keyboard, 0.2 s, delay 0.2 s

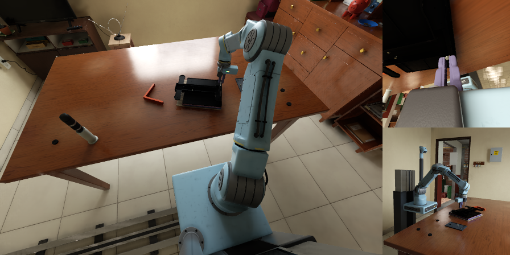R 169 549 669, -2 99 -14, 99 0 -12, 6. Base. Camera 658, 0 84 54, 100 0 0

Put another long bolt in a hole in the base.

> d1 f4 s3 i6 x5
